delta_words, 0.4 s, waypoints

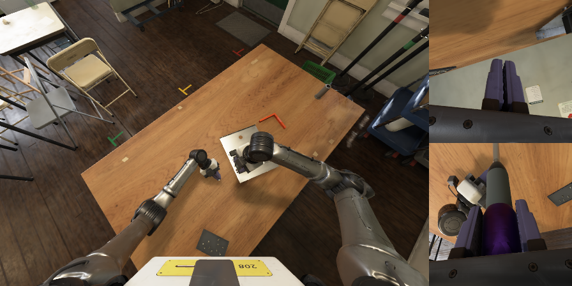R 112 593 135, -20 97 -10, 51 2 -86, 36. L 20 815 115, 60 62 -50, 80 -41 44, 2. Base. Head 0 69. Camera 883, 0 93 36, 100 0 0

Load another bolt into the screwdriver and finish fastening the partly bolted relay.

R left 10 up 5 near 11 tipnear 3 cw 17 tipleft 2 close 35 L right 19 up 2 away 48 tipnear 21 ccw 24 tipleft 10 close 2
